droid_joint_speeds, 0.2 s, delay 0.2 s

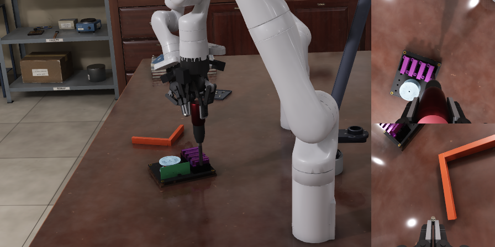R joints -14 42 8 108 -33 60 112, 412 -320 831, -21 50 -84, 87 -29 -39, 1. L joints 18 24 -39 103 17 59 -109, 336 36 963, 0 -1 -100, -71 70 0, 38. Camera 175 1571 1524, 12 -92 -36, -99 -10 -7

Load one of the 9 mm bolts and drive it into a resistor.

[0.08, 0.13, -0.42, -0.04, -0.17, -0.02, 0.32, 1.00, 0.00, 0.00, 0.00, 0.00, 0.00, 0.00, 0.00, 0.68]
